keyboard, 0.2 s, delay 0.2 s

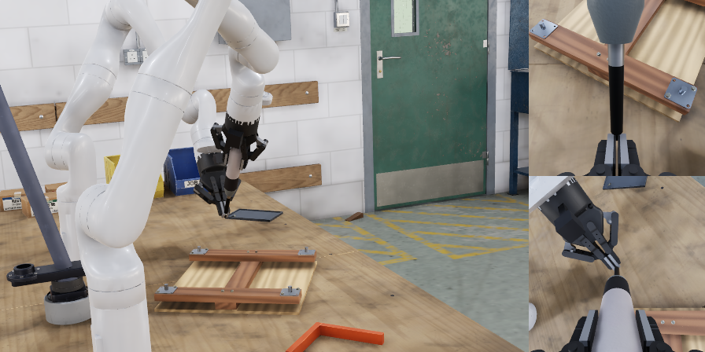R -84 320 1708, -19 81 55, 92 34 -18, 32. L -129 470 1837, 22 77 -60, -94 1 -33, 2. Camera 584, -1 21 98, 100 5 0

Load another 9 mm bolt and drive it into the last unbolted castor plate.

R> q1 l1 x32 L> x1
